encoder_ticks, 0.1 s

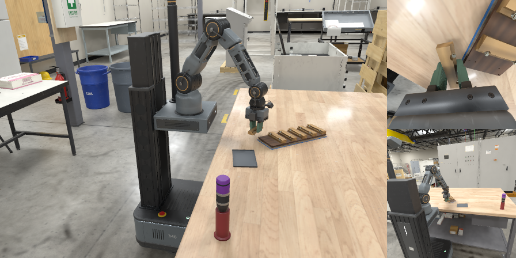R joints 19 27 121 0 33 96, 424 -126 47, 0 0 -100, 91 -43 0, 24. Torso joints 432. Base. Camera 471 -1516 616, -23 89 -38, 97 24 -3
2266,2352,3420,2051,2420,3136,24,432,0,0,2048

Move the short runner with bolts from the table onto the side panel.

2282,2375,3366,2042,2454,2940,0,432,0,0,2048
